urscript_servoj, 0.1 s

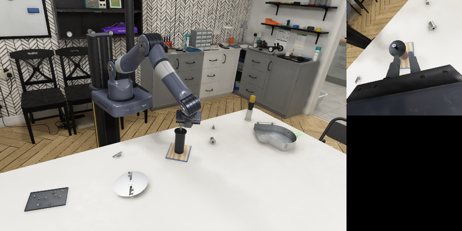R joints 2 63 55 26 93 37, 551 77 212, -45 45 -77, 71 71 0, 24. Torso joints 586. Base. Camera 1222 -655 776, -64 61 -46, 67 74 5
servoj([0.0407, 1.1032, 0.9668, 0.4523, 1.6179, 0.6377])
rq_move(200)
set_torso([0.586])
set_base([0.000, 0.000, 0.0000])

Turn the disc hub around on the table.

servoj([-0.0039, 1.0986, 1.0045, 0.4584, 1.5409, 0.6759])
rq_move(144)
